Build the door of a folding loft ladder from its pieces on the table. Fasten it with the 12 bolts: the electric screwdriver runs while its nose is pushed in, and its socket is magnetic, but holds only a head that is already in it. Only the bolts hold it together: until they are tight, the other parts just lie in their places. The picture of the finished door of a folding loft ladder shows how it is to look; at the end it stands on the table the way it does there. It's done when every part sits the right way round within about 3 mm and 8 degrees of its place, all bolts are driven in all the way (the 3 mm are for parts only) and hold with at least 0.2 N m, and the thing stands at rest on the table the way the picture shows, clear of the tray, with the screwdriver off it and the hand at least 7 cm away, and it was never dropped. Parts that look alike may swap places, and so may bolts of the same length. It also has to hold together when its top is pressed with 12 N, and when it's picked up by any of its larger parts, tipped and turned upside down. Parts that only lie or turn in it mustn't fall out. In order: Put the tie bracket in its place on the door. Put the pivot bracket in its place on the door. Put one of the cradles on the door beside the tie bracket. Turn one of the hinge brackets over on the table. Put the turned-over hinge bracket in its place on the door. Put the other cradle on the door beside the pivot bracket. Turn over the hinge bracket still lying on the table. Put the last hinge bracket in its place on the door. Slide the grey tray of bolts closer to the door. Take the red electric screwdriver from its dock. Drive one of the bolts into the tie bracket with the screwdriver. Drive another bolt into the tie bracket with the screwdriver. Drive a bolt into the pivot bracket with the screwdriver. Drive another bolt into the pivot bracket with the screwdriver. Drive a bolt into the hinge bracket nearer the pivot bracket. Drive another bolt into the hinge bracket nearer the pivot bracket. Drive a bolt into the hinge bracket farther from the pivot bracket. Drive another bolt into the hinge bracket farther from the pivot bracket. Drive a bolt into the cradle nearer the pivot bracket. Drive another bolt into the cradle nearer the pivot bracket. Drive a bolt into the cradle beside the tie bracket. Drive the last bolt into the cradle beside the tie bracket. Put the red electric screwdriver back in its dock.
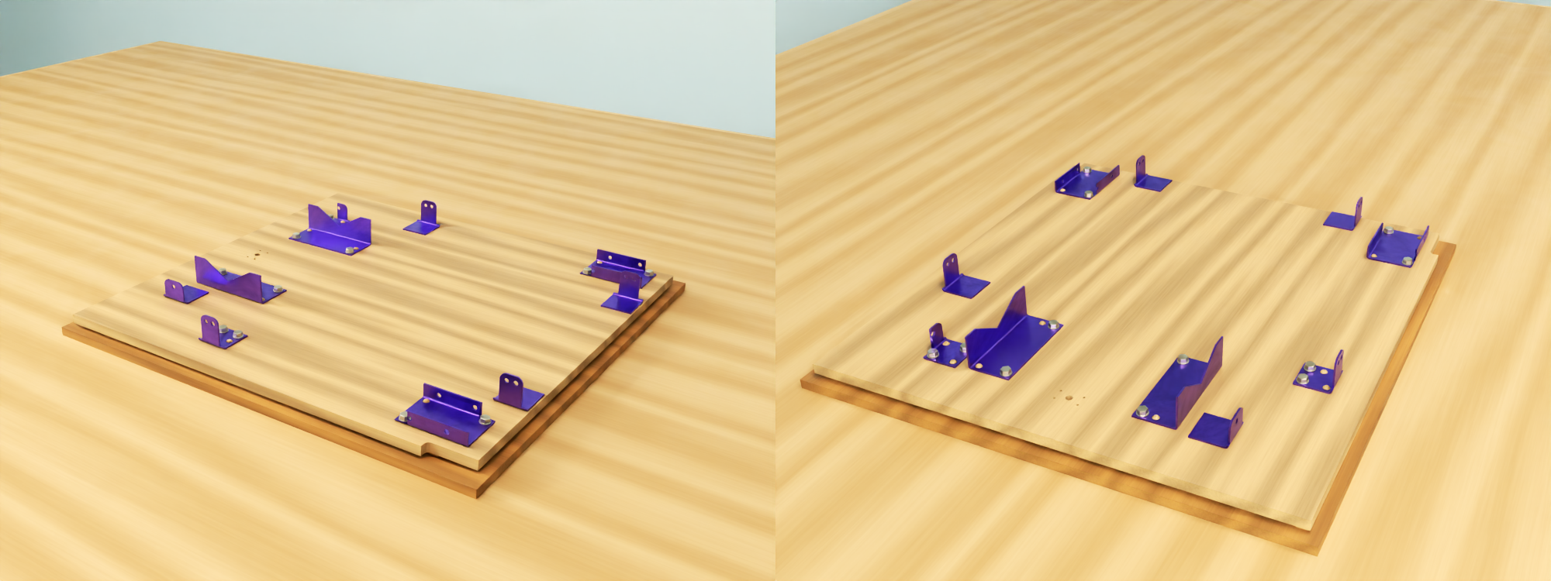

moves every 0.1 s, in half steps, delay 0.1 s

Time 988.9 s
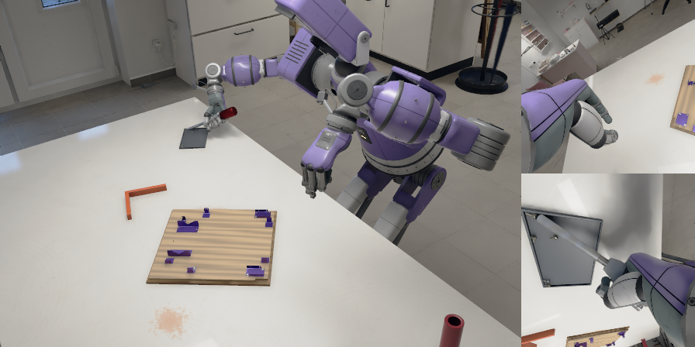C533 R437733682470519407548588503000t535564602i521540565m505540564r490538558e514692719 L519669486500600500567500574005t515468624i515438625m507456574r490459566e605650493

R495502503
R495502503
R495500503496504501500
R495496503488508503500
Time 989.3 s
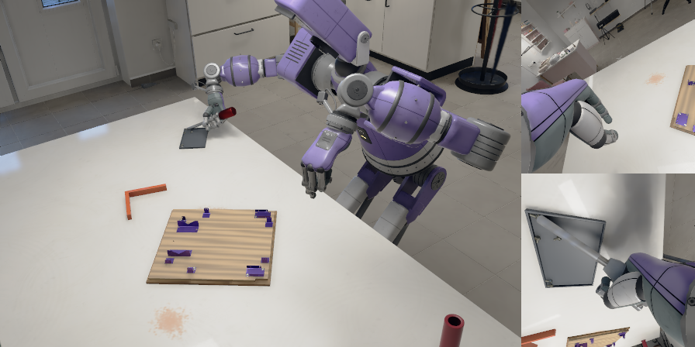C533 R436733682470519406548588503000t535564602i521540565m505540564r490538558e513692719 L519669486500600500567500574005t515468624i515438625m507456574r490459566e605650493

R495492505477514507500
R494488508469520509500r500504497
R494488508465522510500m501508495
R494488508462522513500
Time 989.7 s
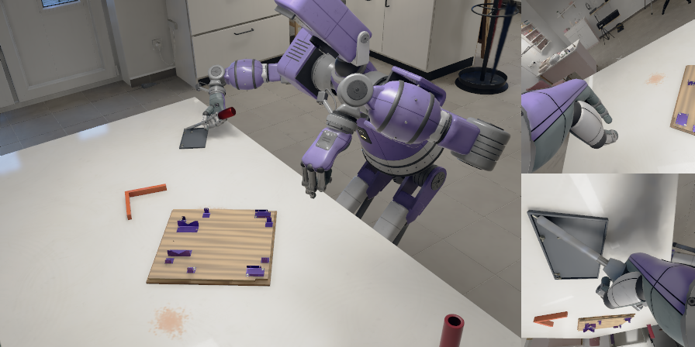C533 R434730683461501408541590484000t535564602i521540565m505540564r490538558e516697718 L519669486500600500567500574005t515468624i515438625m507456574r490459566e605650493

R496488511462524513500i500506493
R497488513460524511500
R497488515460524511500
R495488515461524511500
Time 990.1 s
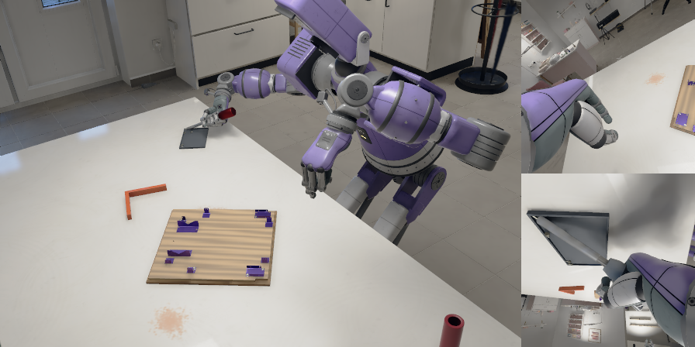C533 R433726685449473418527585455000t535564602i520540565m506540565r490538559e521706713 L519669486500600500567500574005t515468624i515438625m507456574r490459566e605650493

R495488515461524511500
R497490513461524511500
R498492511471518509500
R502494508486510503500
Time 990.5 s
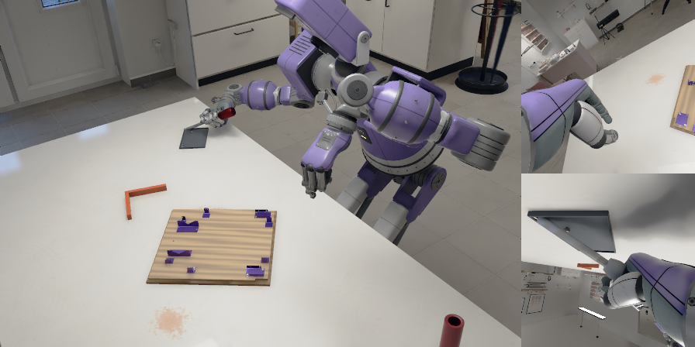C533 R432723688442448437510572431000t535564602i520540565m506540565r490538558e525716707 L519669486500600500567500574005t515468624i515438625m507456574r490459566e605650493

R505500503499502496500i501506493
R508506498512494491500
R507512496531484485500m500507495r499504496
R509520494548474479500
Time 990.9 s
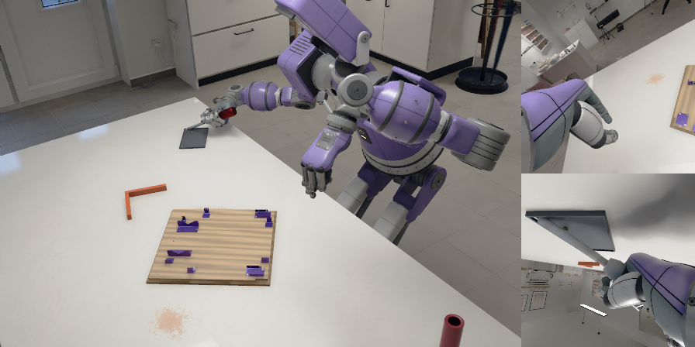C533 R433723688443451435512574433000t535564602i520540565m506540565r490538558e526716706 L519669486500600500567500574005t515468624i515438625m507456574r490459566e605650493

R508524492558470474500
R506524490560468474500i501507492
R506522490559468472500
R506522490560470474500m499508495r500504497
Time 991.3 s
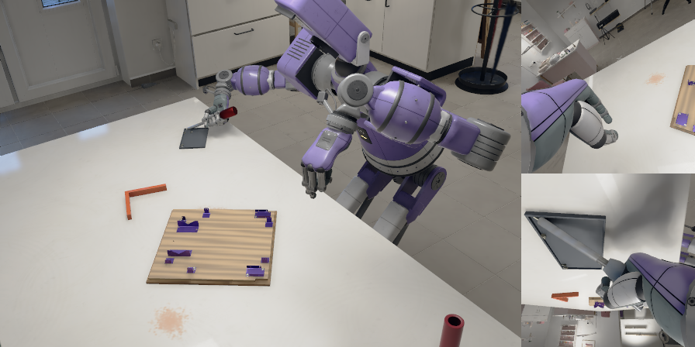C533 R435728685456489411535589471000t535564602i520540565m506540564r490538558e520703715 L519669486500600500567500574005t515468624i515438625m507456574r490459566e605650493

R504518491546478479500i501506493
R501510494528488487500
R500506498
R498502500503500497500
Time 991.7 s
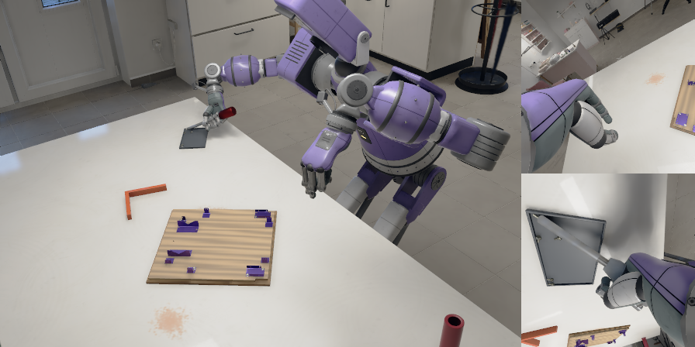C533 R436733683470518406547588502000t535564602i521540565m505540564r490538558e513692719 L519669486500600500567500574005t515468624i515438625m507456574r490459566e605650493

R497496503492506502500
R495492503481512505500m501507495
R495488505471518509500
R496488507466522512500i500506493
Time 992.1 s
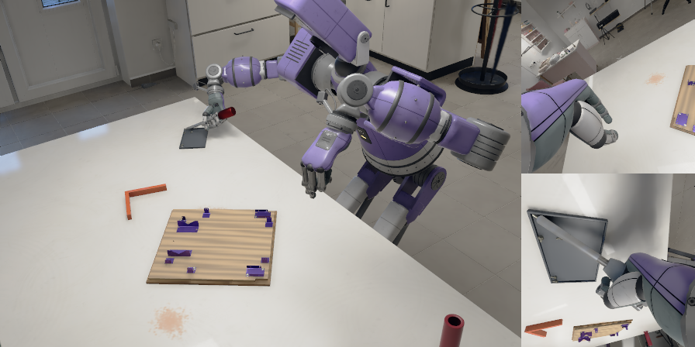C533 R435731683465509407544589492000t535564602i521540565m505540564r490538558e514694719 L519669486500600500567500574005t515468624i515438625m507456574r490459566e605650493

R494488510462522513500
R494488510462524513500
R494488512464524512500
R497488513462524513500
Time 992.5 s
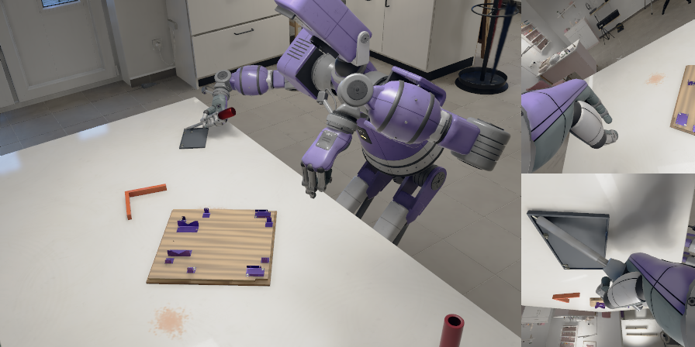C533 R433727685452481415531587463000t535564602i520540565m506540564r490538558e520703715 L519669486500600500567500574005t515468624i515438625m507456574r490459566e605650493

R497488515461524511500
R497488515461524511500
R499488515465522510500i501506493
R501488512469520509500
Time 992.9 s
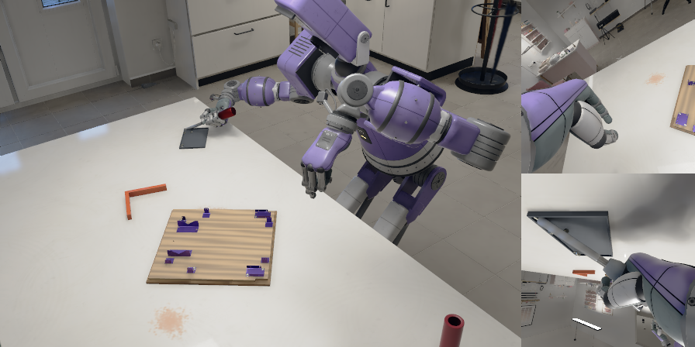C533 R432723688443454431515576437000t535564602i520540565m506540564r490538558e524712709 L519669486500600500567500574005t515468624i515438625m507456574r490459566e605650493

R503486505481512505500
R506486501492506502500r499503497
R512482497
R517476492
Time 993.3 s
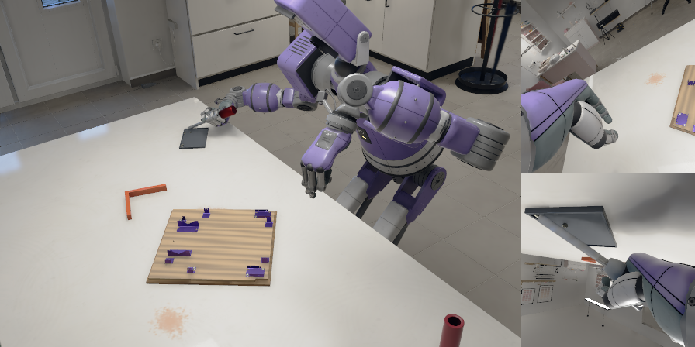C533 R433720689441444442507568427000t535564602i520540565m506540564r490537558e527717705 L519669486500600500567500574005t515468624i515438625m507456574r490459566e605650493

R517472492
R515472494500500498500
R509482496
Rr500504497
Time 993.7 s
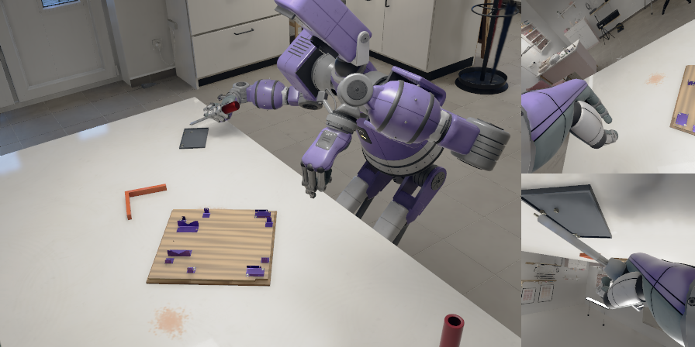C533 R436715688440444442507568427000t535564602i520540565m506540564r490537558e533717706 L519669486500600500567500574005t515468624i515438625m507456574r490459566e605650493

hold
hold
Rm499508495
hold
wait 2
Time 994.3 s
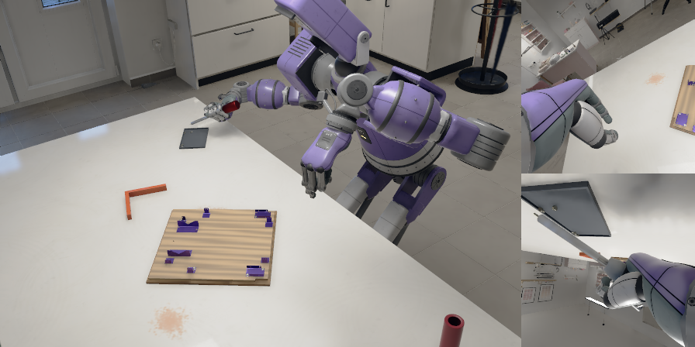C533 R436715688440444442507568427000t535564602i520540565m505540564r490538559e533717706 L519669486500600500567500574005t515468624i515438625m507456574r490459566e605650493

hold
hold
Rm500508495
hold
hold
Rm501508495
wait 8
Rm499507495
hold
hold
hold
hold
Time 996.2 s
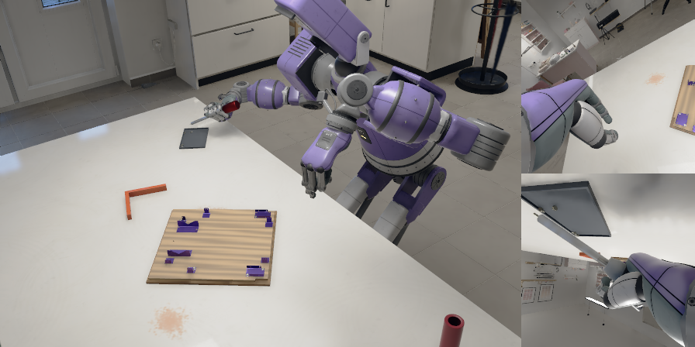C533 R436715688440444442507568427000t535564602i520540565m505540564r490538559e533717706 L519669486500600500567500574005t515468624i515438625m507456574r490459566e605650493

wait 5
Rm501508495r500503496
hold
hold
Ri500507494
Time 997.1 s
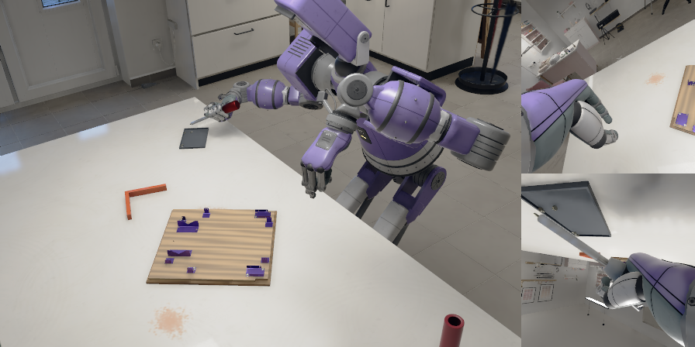C533 R436715688440444442507568427000t535564602i520540565m506540564r490537558e533717706 L519669486500600500567500574005t515468624i515438625m507456574r490459566e605650493

hold
hold
hold
Rr500504497
Ri501506493m499508495
